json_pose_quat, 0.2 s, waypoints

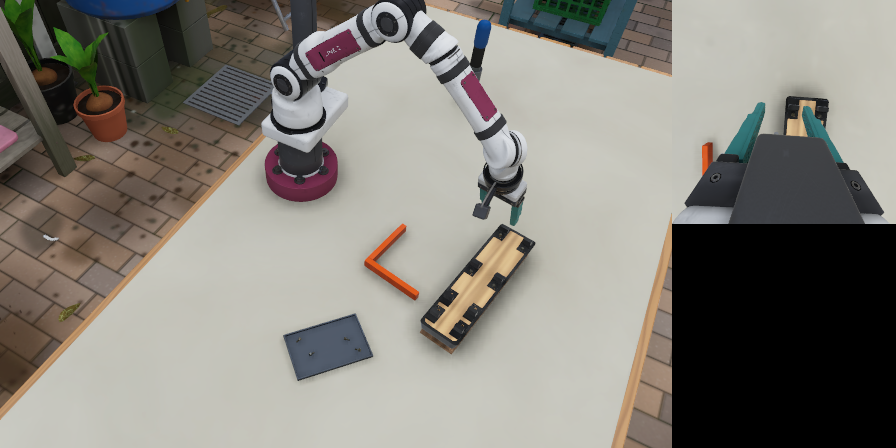R 458 33 859, 7 32 -94, 98 -19 1, 55. Camera 539 -804 1764, -31 55 -78, 87 49 1
{"arm": {"position": [0.458, 0.033, 0.859], "rotation": [0.102, -0.761, -0.627, -0.132], "gripper": 0.055}}

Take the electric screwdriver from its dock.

{"arm": {"position": [0.433, 0.076, 0.879], "rotation": [0.106, -0.759, -0.629, -0.127]}}
